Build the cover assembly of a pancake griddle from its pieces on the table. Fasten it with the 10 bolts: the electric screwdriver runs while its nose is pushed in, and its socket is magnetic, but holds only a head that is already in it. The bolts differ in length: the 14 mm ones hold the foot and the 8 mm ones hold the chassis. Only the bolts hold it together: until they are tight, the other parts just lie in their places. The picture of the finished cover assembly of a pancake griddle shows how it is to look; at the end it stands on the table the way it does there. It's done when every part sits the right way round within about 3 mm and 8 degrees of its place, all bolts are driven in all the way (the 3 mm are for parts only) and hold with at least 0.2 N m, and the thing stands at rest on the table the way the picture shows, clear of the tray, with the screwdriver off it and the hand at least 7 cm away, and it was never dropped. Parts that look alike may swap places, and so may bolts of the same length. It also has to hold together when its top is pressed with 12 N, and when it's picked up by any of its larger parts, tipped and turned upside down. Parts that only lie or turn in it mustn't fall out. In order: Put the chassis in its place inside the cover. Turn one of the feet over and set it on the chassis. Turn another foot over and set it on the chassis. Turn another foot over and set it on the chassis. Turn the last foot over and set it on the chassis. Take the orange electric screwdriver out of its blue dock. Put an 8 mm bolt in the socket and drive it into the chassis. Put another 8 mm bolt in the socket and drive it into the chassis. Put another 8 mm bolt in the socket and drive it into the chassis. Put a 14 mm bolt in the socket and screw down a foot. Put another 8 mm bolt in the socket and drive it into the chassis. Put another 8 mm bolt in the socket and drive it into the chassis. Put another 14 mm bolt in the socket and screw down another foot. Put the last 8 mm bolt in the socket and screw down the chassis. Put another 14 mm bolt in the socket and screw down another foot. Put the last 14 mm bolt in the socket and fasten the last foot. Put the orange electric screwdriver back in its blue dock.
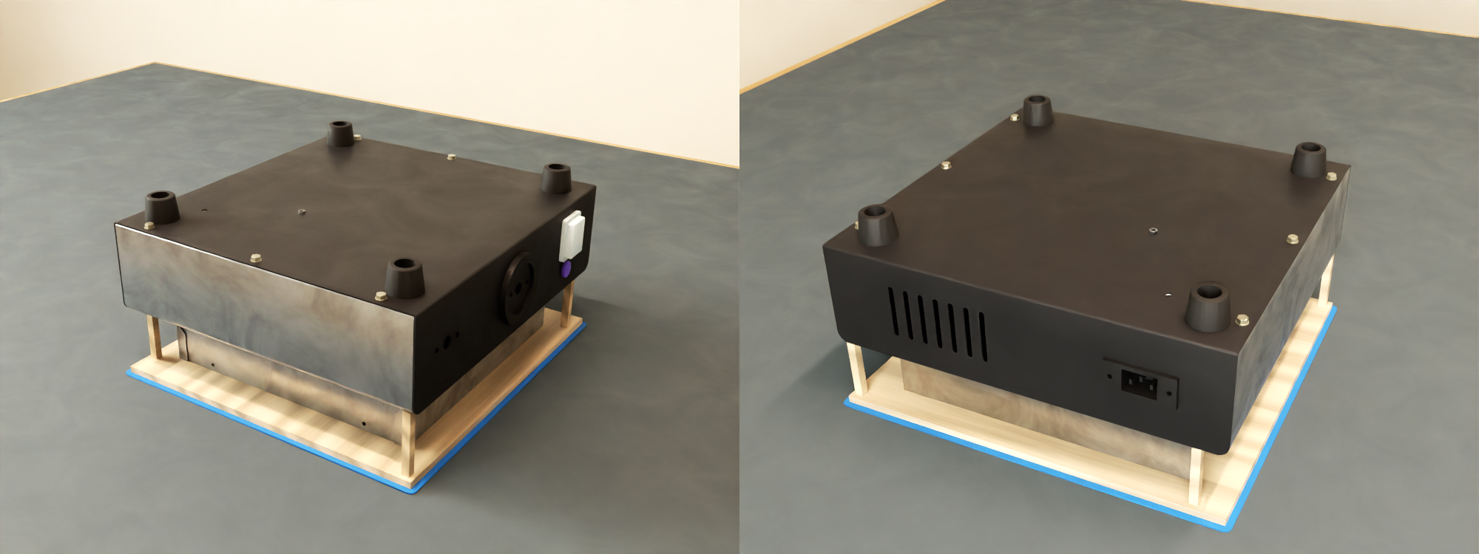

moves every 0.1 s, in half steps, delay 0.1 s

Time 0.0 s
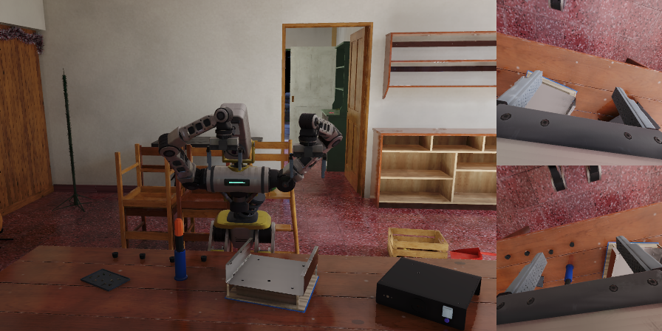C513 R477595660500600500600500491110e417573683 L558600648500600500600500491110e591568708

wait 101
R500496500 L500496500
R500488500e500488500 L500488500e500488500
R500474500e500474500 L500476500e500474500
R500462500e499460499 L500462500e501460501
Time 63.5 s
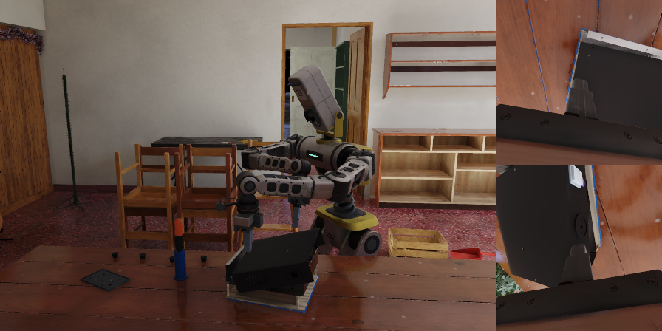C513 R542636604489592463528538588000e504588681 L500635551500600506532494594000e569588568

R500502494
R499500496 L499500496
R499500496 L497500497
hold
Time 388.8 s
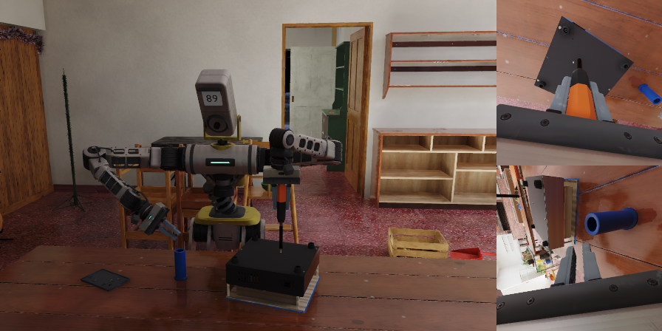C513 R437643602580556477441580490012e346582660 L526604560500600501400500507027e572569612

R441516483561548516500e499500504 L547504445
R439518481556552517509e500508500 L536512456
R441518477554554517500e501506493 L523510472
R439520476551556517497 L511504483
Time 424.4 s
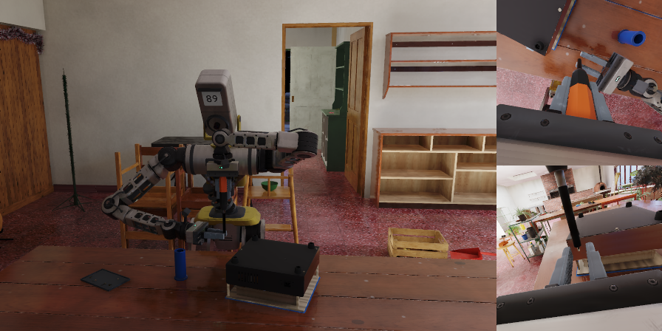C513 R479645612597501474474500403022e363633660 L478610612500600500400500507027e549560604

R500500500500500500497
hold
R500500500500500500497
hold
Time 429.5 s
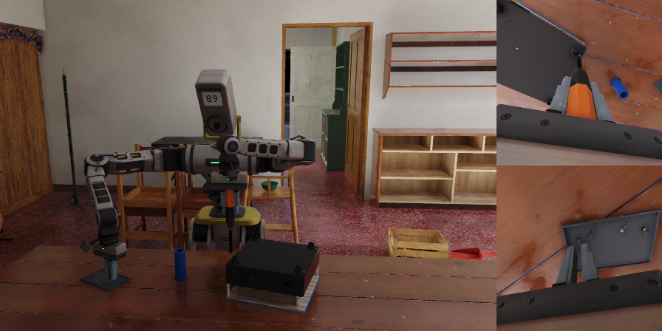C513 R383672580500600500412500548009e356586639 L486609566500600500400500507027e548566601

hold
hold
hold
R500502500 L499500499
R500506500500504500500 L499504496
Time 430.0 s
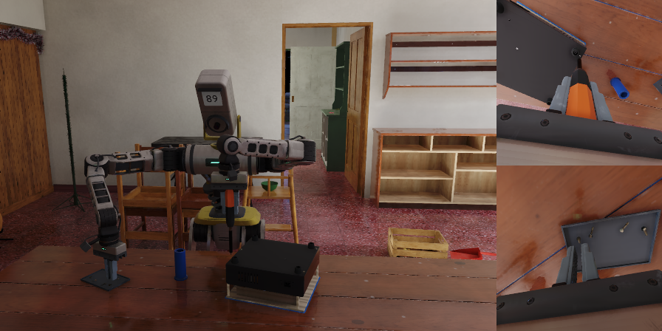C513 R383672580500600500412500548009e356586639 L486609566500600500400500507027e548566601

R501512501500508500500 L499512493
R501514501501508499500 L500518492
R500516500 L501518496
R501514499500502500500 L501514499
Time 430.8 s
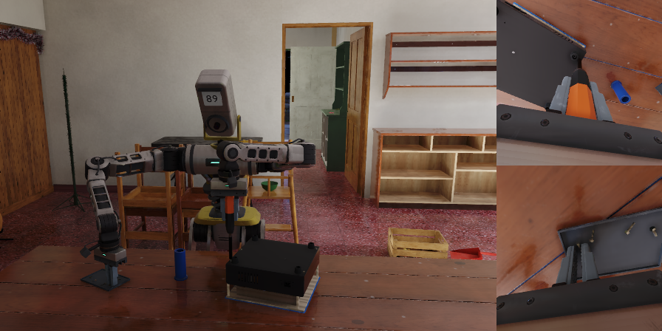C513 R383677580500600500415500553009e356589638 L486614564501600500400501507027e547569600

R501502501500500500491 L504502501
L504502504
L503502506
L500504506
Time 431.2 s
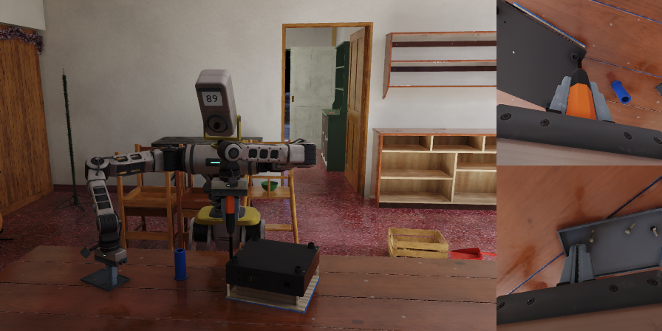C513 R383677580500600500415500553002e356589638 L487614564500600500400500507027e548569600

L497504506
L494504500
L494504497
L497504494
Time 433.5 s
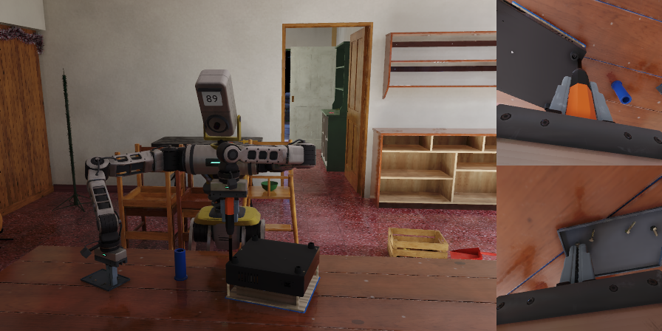C513 R384677580500600500415500553002e356589638 L486615564501600500400501507027e548569600

R513454507496488490500 L500514500
R532442516492476480500 L500518500
R555434524487464470500 L500516500
R576434531482452465500 L500514500
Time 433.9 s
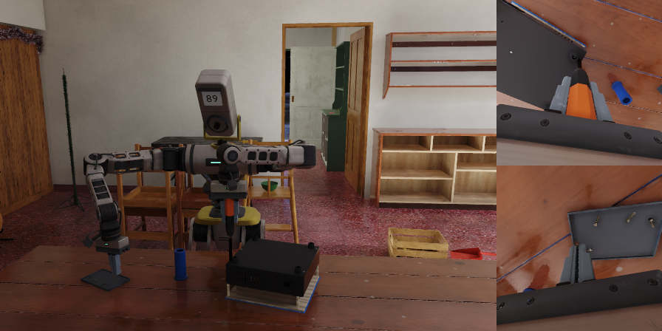C513 R387669582508600497411508544002e353586643 L486616564501600500400501507027e548570600

R589440536476446459500
R596446540469444457500 L499514499500500500500
R599452540463444457500
R597456541458446457500
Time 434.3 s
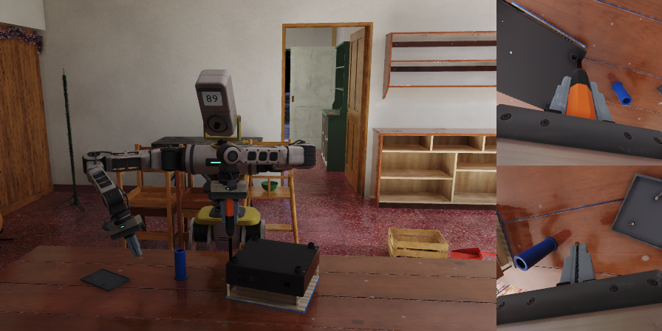C513 R407654591542590487409542498002e348587655 L486616565501600500400501507027e548570600

R593462540454450459500
R590466540449454460500
R589472541446456460500
R586476539444462463500
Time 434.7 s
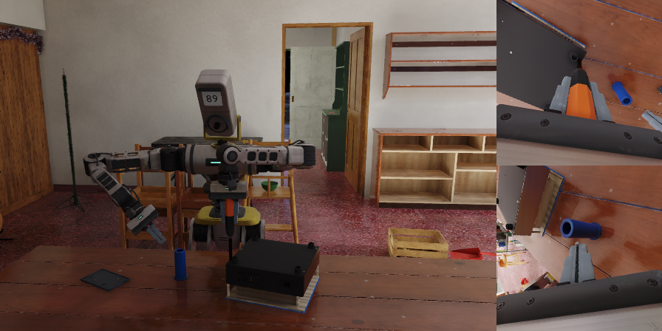C513 R427646600571567480433556451002e345590665 L486616565501600500400501507027e548570600

R580478536444470466500
R575482533446476469500
R568488531448480473500
R562494529449484474500
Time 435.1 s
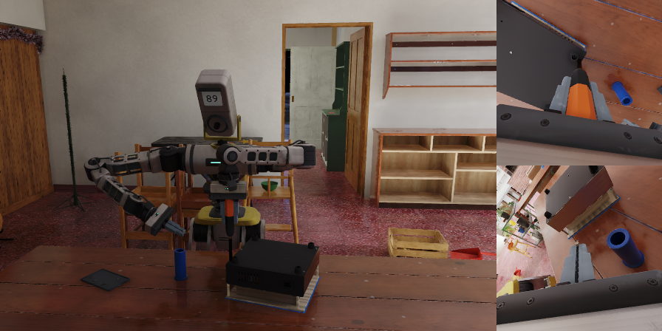C513 R444641607589539476460542419002e345595667 L486617565501600500400501507027e548570600

R559500529451488476500
R556508526453490479500e517572500
R552514524455492480500
R544516521459496481500
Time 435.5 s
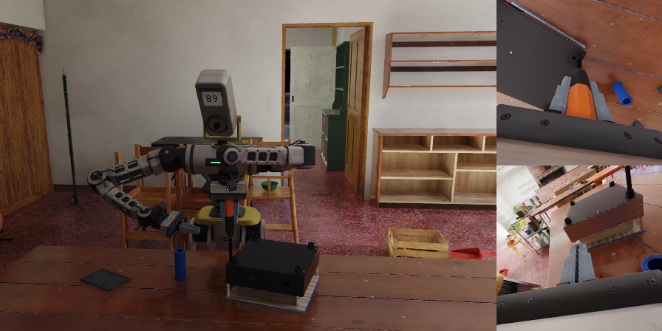C513 R457642613596514475472516405002e348608667 L486617565501600500400501507027e548570600

R532518519469500486500
R520514511482500490500
hold
hold
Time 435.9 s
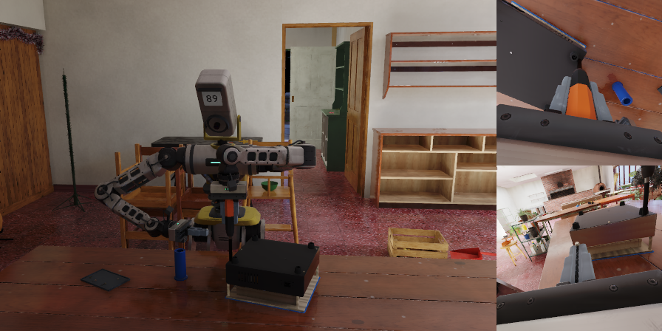C513 R462645617597500474474501403002e353622670 L486617565501600500400501507027e548570600

hold
hold
hold
hold
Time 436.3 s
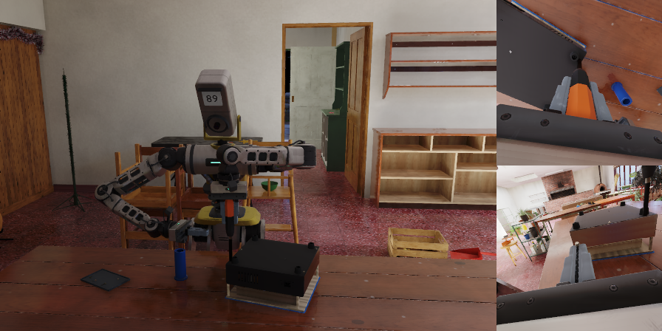C513 R463645617597500474474500403002e353623670 L486617565501600500400501506027e548570600

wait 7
L500506500
L500502500
L500496500
R500500500499500501500 L500486500
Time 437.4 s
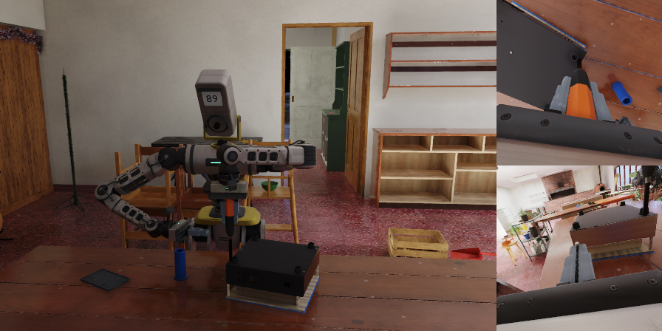C513 R463645617597500474474500403002e353622670 L486616565501600500400501507027e548570600

R501500499 L500472503
L499450507
R508500497 L496448518
R520502494 L496458538
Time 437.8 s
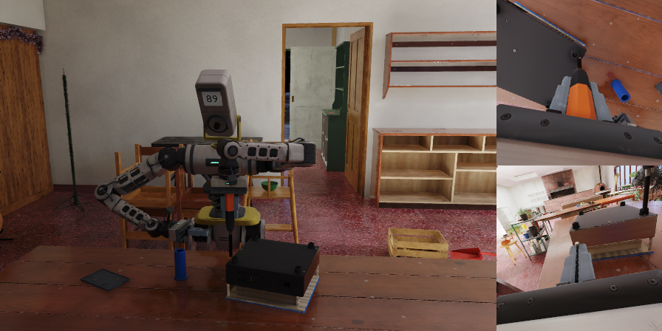C513 R463645616597500474474499403002e353622670 L486611565500600500400500507027e548567601

R534504492 L491470562
R547502488 L485480585
R551498483 L481490597
R551496483 L484496598
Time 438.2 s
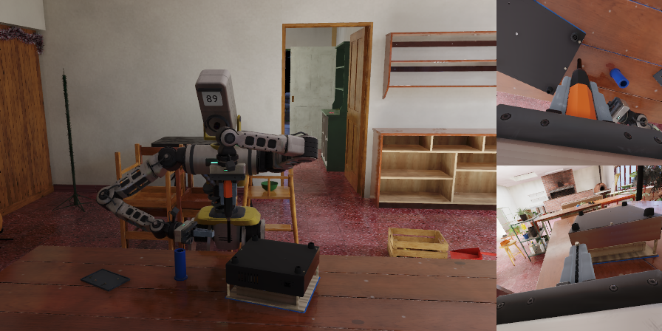C513 R470645615597500474474499403002e357627665 L484604578501600499400501507027e550563603

R544498487 L485498596e507482510
R531500492 L484496598
R517502494 L484494595
L485498582
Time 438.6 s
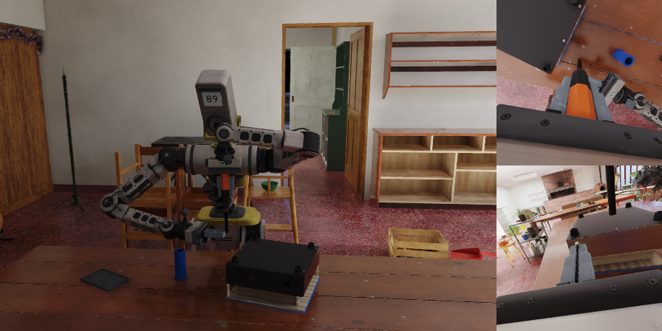C513 R479645612597500474474499403002e362632658 L481603598501600499400501507027e551560605

L488502565
L493502541
L497500523
hold
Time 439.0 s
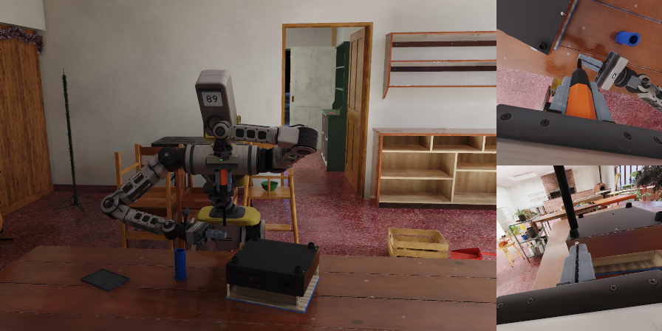C513 R480645611597500474474499403002e363632658 L479603612501600500400501507027e549557605

hold
hold
hold
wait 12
R501500501500500500509
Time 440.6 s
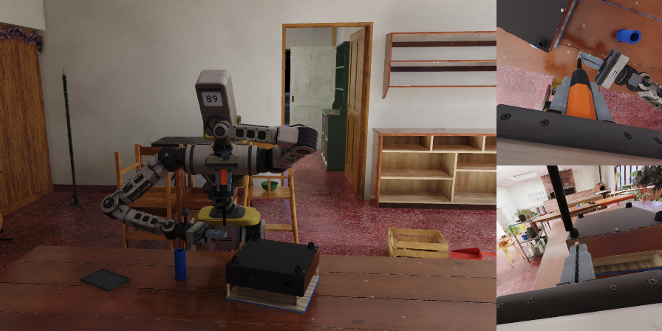C513 R480645611597500474474499403002e363632658 L478604613500600500400500507027e549557605

hold
hold
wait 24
L500500500
L499504496
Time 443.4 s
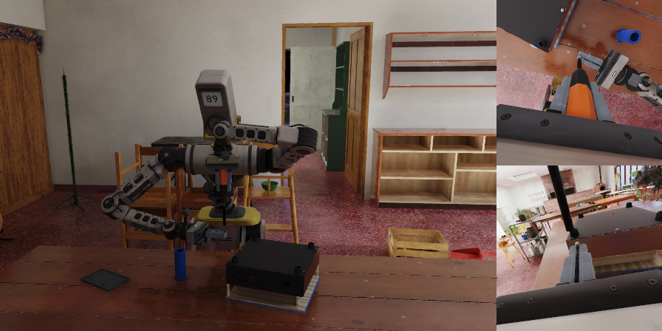C513 R480645611597500474474499403003e363632658 L478604613500600500400500507027e549557605

L497510494
L497516494
L500518497
L500516500
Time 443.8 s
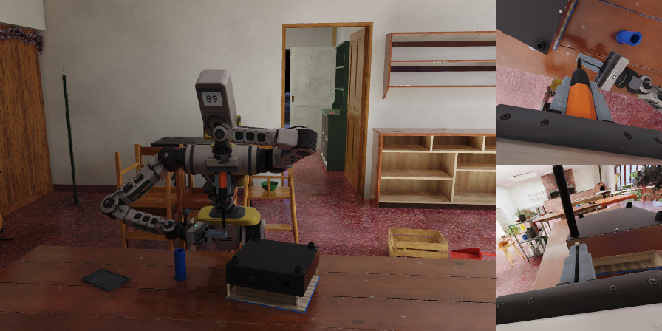C513 R480645611597500474474499403003e363632658 L478606612501600500400501507027e549558605

R500498500 L500514500
L499514501
L499510501
R500496500500500500509
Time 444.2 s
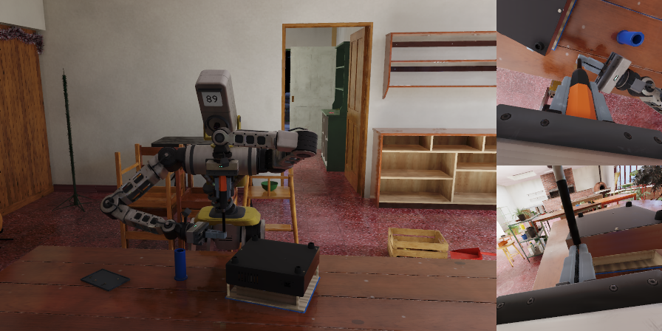C513 R480645611597501474474500403003e363632658 L478609612501600500400501507027e549560604

L501500501
L504496501
L504494501
L503496500
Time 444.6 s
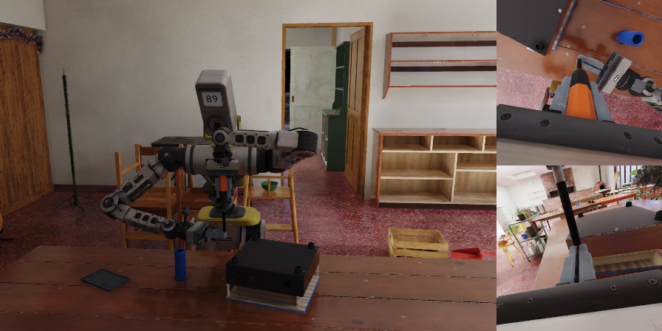C513 R480645611597501474474500403003e363632657 L478609612500600500400500507027e549560604

L503502497
L503508497
L503512500
L500512503
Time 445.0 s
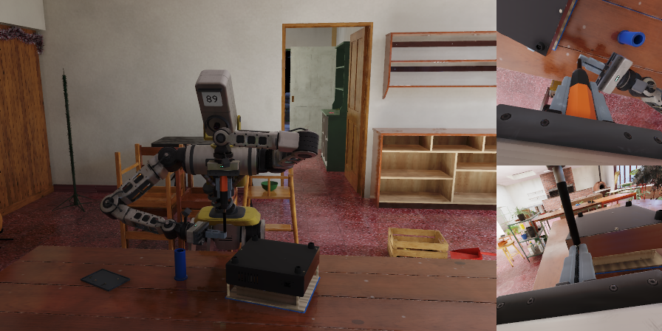C513 R480645611597502474474500403003e363632657 L479610612500600500400500507027e550560604

L500512503
L499510501
hold
L499502501
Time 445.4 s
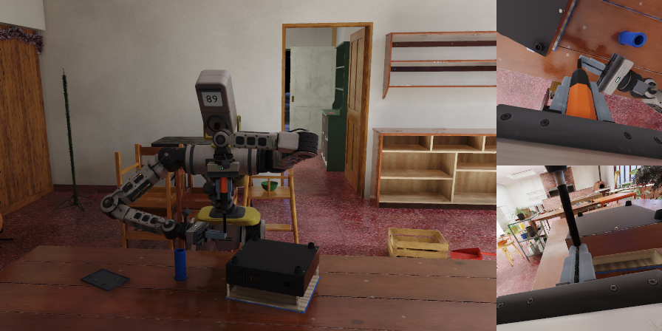C513 R479646611596502474474500403003e363632657 L479611612500600499400500506027e550560604

L499498501
L499498501
L500498500
hold
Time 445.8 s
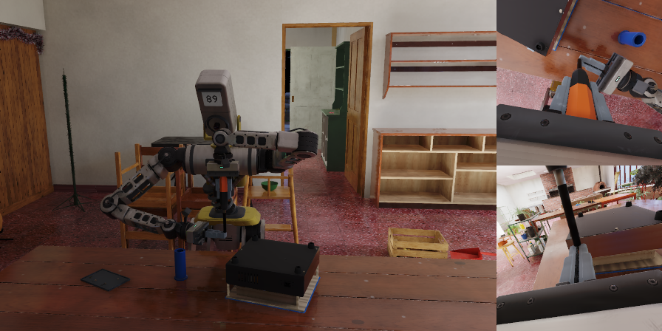C513 R479645611597501474474500403003e363632657 L479610612501600500400501506027e550560604

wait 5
L499500501
hold
hold
hold
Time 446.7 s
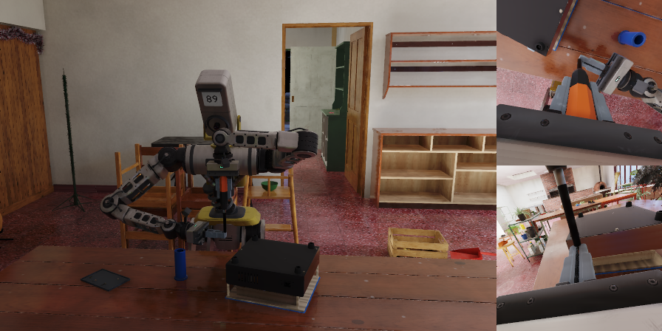C513 R479645611597501474474500403003e363632657 L479610612501600499400501507027e549560604

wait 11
R500500500499500499514
R500500500499500499505
R501500499500500500497 L501498501
L500496500
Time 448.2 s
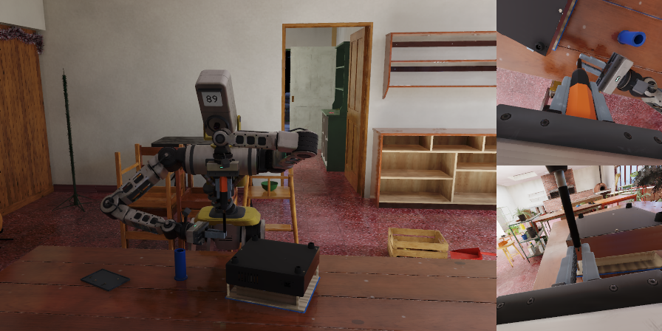C513 R479645611597500474474499403010e363632658 L479610612501600500400501507027e550560604

R500502500500500500503 L499496501
hold
L500496500
R500500500 L500492500
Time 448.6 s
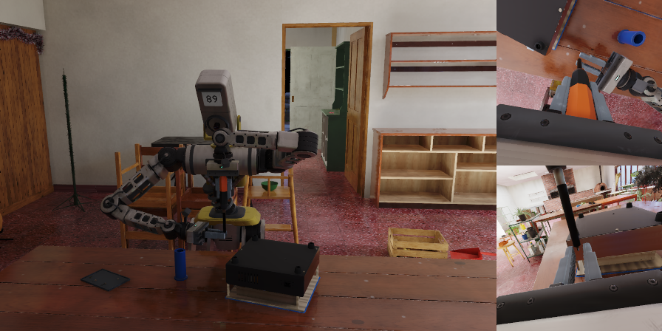C513 R480645611597500474474499403014e363632657 L478610612500600500400500507027e550560604

L501486499
R497500500 L510476499
R489500503 L527468496
R470500510e479478518 L552468493
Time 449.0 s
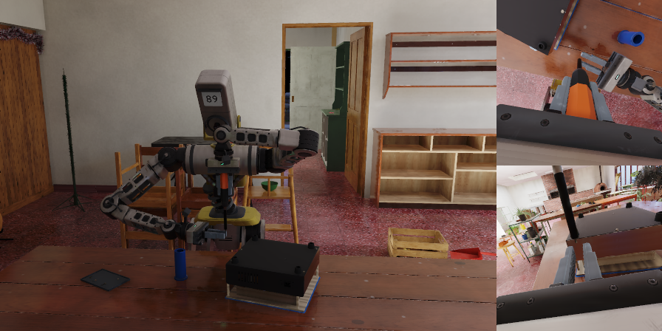C513 R479645611597500474474499403014e363632658 L479607612501600500400501507027e550559605

R446498511500500506500 L571480492
R426490502499500513500 L578496490
R414482490494498523500 L572512493
R411478478490496535500e448388507 L555522496
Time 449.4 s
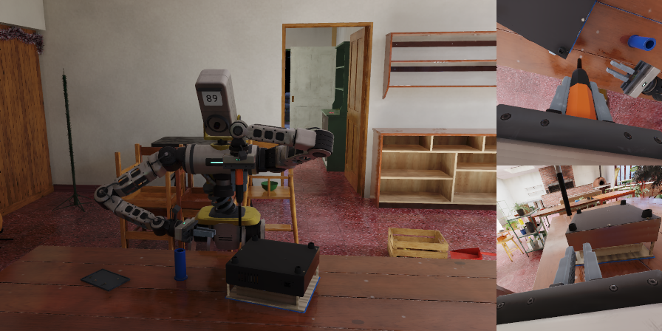C513 R466644613596507474474497403014e355623662 L495603610500600500400500507027e564560610

R410480471487494547500e460390508 L538524496
R408494467488492554500 L523520497
R404508463488490557500 L513512499
R400518456490488558500 L506506500
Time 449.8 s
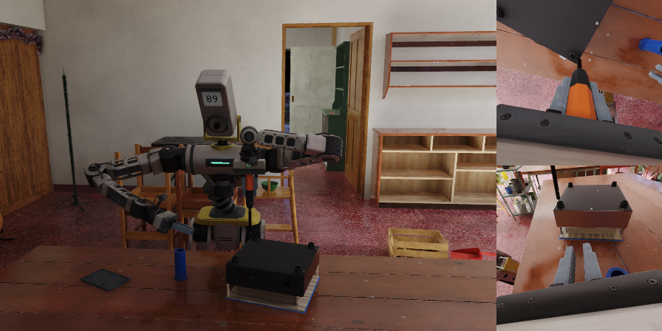C513 R447641606590537477484480403014e346600664 L502608610500600500400500507027e572566614

R396522454490486558500
R394524456490482558500
R396528457493480558500
R397536458495478555500
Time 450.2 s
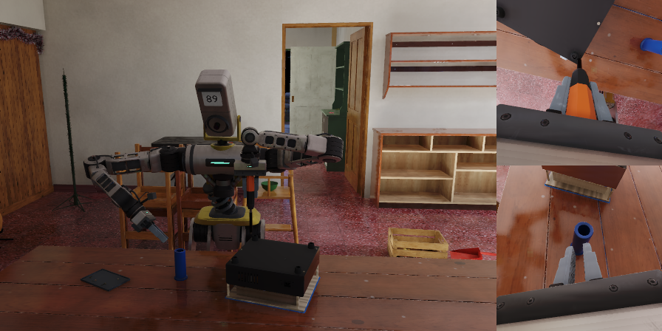C513 R424646597569570482505470405014e345592665 L503609610501600500400501507027e573566614

R397540461497476554500
R401542463500476554500
R405544464501474552500
R408550464504474550500
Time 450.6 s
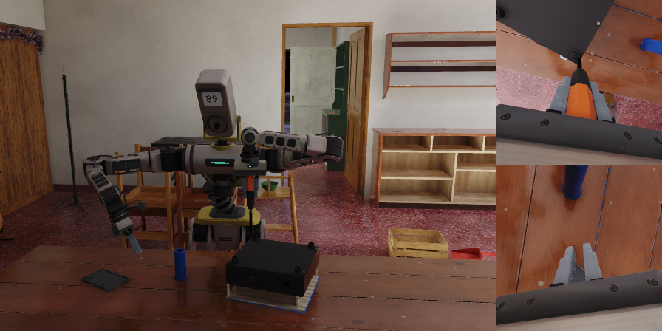C513 R402654589539592490532477408014e347591658 L503609610501600500400501507027e573566614

R411554467504474547500
R418560471505476542500
R432562477505480534500
R453550484506484523500
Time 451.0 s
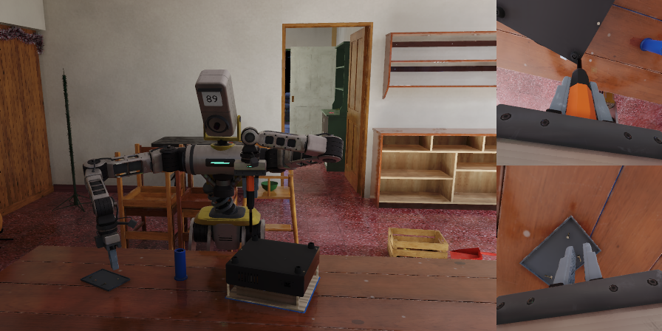C513 R385664583512599497550491414014e350593649 L503609610501600500400501507027e573566614

R473534490504490513500
R489516497501496507500 L500498500
hold
hold
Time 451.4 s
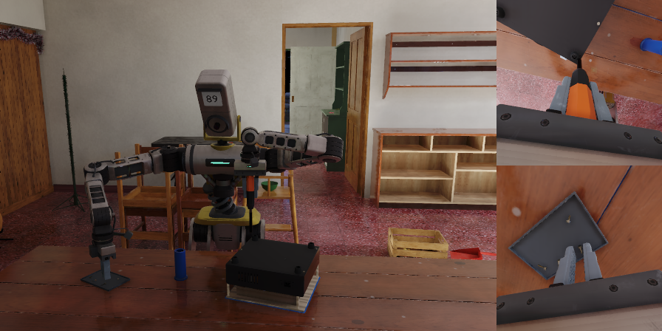C513 R378671581499600500557500418014e353595645 L502609610500600500400500507027e573566614

hold
hold
hold
hold
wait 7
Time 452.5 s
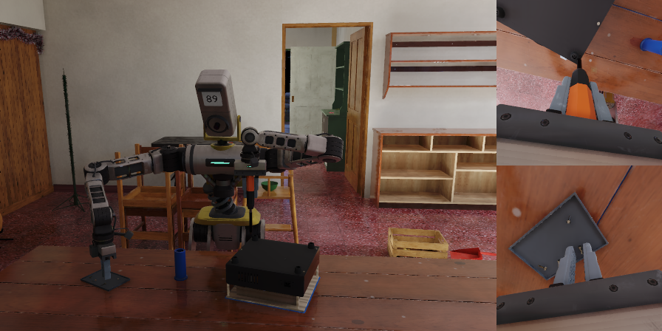C513 R378671581500600500557500418014e353595645 L502609610501600500400501507027e573566614

hold
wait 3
R500502500 L500500500
R499504499500496500500 L499506499
R497508500500494500500 L500514497
